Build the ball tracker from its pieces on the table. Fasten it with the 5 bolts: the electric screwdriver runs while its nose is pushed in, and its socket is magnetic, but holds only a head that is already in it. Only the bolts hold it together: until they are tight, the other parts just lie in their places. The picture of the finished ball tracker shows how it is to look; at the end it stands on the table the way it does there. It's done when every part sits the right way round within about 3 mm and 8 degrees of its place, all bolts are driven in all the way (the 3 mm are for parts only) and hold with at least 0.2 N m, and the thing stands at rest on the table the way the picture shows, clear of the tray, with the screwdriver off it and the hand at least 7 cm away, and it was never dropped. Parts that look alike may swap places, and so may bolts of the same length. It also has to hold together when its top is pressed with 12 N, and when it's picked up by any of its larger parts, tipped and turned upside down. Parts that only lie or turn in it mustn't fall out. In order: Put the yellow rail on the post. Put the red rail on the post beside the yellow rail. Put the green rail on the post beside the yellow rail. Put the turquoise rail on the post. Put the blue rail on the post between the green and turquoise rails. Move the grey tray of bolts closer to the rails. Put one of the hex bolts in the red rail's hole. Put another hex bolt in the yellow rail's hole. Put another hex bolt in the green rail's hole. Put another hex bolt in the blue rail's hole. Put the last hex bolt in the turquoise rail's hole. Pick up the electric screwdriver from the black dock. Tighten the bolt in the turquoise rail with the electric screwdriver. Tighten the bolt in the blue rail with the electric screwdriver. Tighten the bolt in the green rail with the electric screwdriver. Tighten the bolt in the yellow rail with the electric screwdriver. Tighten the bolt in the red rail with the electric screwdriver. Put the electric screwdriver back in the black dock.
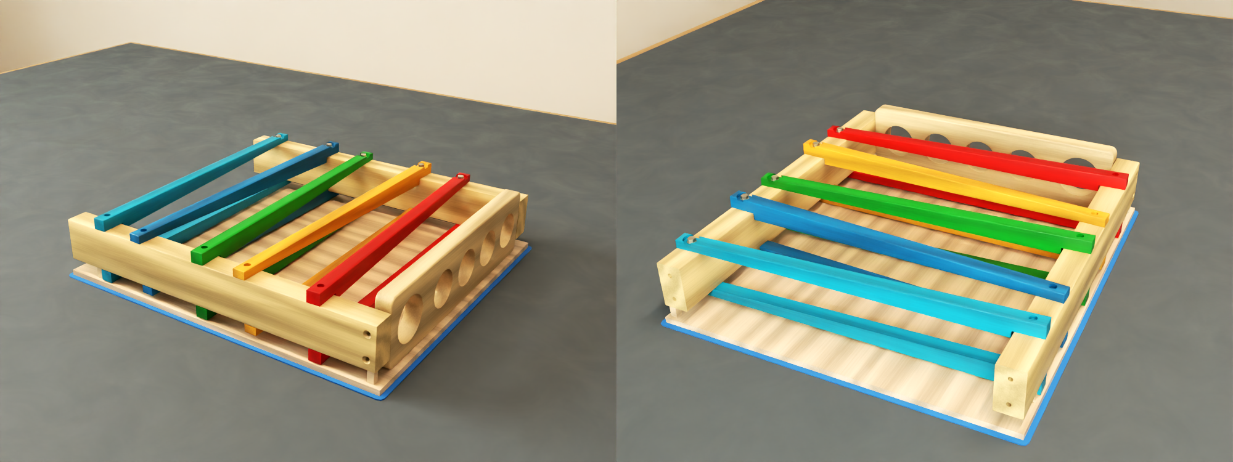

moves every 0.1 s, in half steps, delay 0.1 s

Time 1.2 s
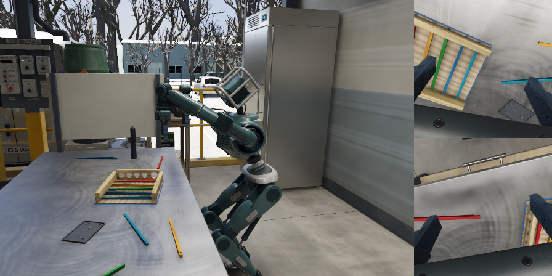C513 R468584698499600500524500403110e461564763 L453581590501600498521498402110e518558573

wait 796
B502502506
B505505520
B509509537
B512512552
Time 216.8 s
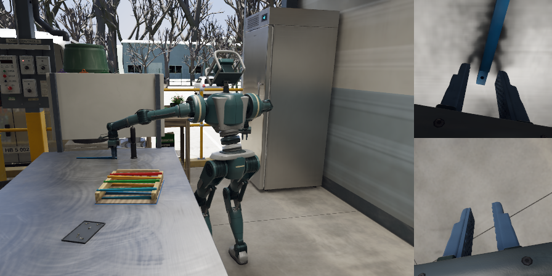C513 R587657923506591542600498490024e619570844 L340656757500600502501498600030e402577722

hold
L500502500
L500502500500500500470
hold
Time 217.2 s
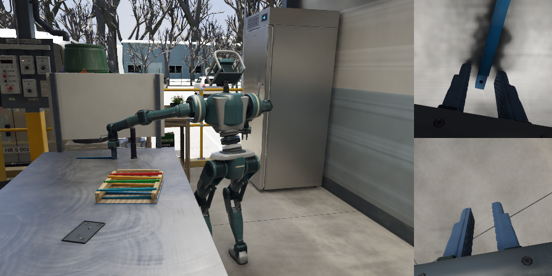C513 R587657923506591542600498490024e619570844 L340658758500600502501498600030e402578723

hold
hold
hold
hold
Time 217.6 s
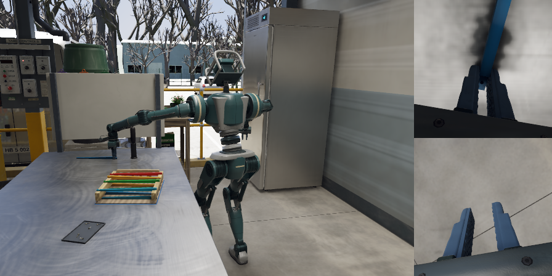C513 R587657923506591542600498490024e619570844 L340658758500600502501498600011e402578723

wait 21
R497496499 L499498498
R488490494499496503500 L499494498
R478478486501494506514 L499484498
R466464476500490509500 L500468500
R453448467501486511500 L500452500
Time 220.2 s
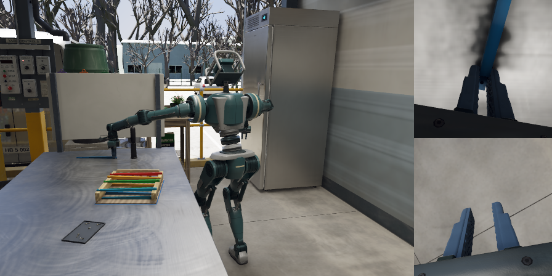C513 R584655921503591542600500493024e620569844 L340657758500600502501498600011e402577722

R439434456501480515500 L500438500
R429428450500478518500 L500430500
R432430451500480518500 L499424498
R431430453499480516500 L499430498
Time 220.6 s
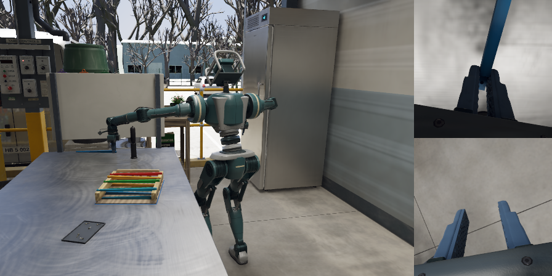C513 R573642913489590542599510505038e628565839 L340645758500600502501498600011e402572718

R429428450499478516500 L499450498
R426428447500478518500e514482487 L499470498
R428428448500480518500 L500488500
R431428449500480518500
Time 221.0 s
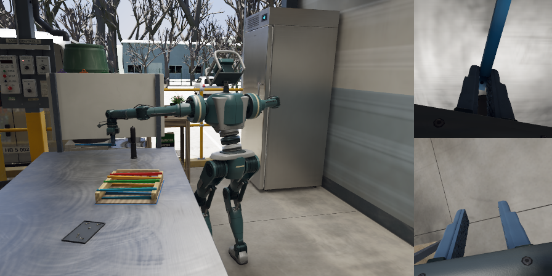C513 R558627902472588539596522520038e632562836 L340633757500600502501498600011e402569715

R431428449500478518500
R428426448500478518500
R429428450500478518500
R433430453500480518500
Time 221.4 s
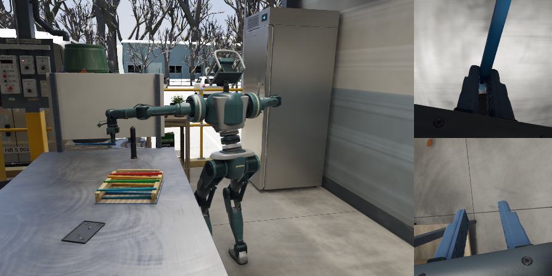C513 R544611891456583534588533534038e633560834 L340633757500600502501498600011e402568716

R432430451500478518500e488482508
R430428447500478518500
R434428450499478516500
R434428450499480516500
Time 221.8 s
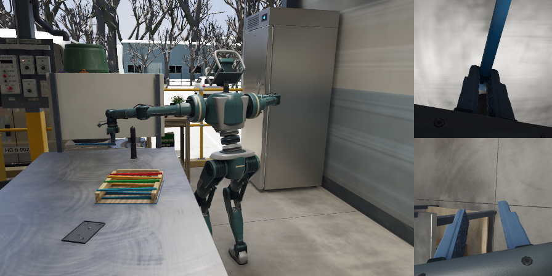C513 R530596880441577526577543547038e632556836 L340633757500600502501498600011e402568716

R434424450500480518500
R433424448502478517500
R435426447502478517500e472478516
R435426447500480518500
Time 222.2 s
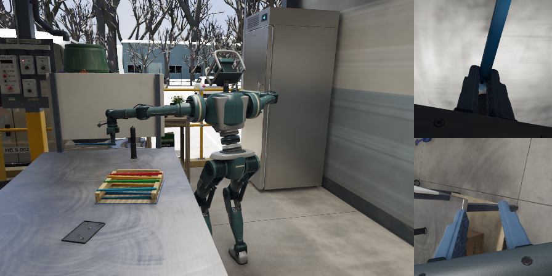C513 R517580869429569516563552557038e627553839 L340633757500600502501498600011e402568716

R435424447500478518500
R437426453500478518500
R444434458501482515500
R456446464500486513500 L500500500
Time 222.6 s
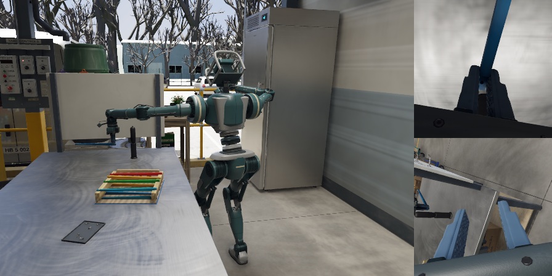C513 R504565858420560504547559566038e620549843 L340633757500600502501498600011e402569715

R467462474500490509500
R480480485501494506500
R490492494
hold
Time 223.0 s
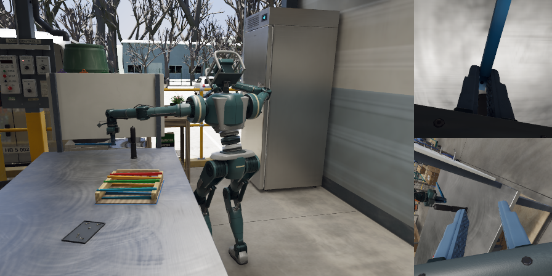C513 R496556853416554498538561570038e615547845 L340633757500600502501498600011e402569715

hold
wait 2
B498501503
B494503512
B487506525
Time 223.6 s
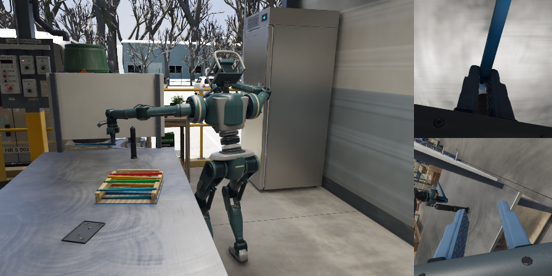C513 R496556852416553498537561570038e614547845 L340633757500600502500498600011e402569715

B479508538
B473511550
B467513560
B463514568
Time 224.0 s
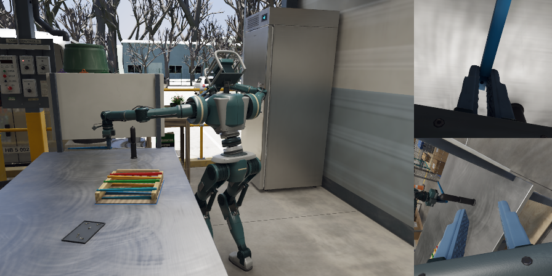C513 R485556839416553489530561573038e604547844 L340633729500600502490498600011e406569693

B460515574
B458515578
B457516579
B458515577
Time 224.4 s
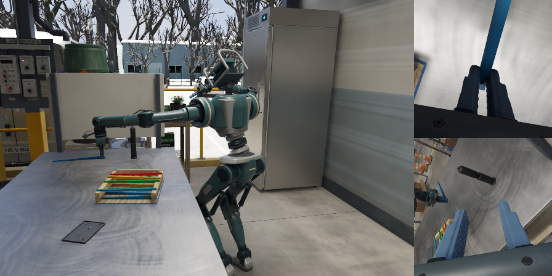C513 R468556809420554472514561578038e583547839 L349633671500600502470498595011e421569650

B460515573
B463514568
B468512560
B474510550
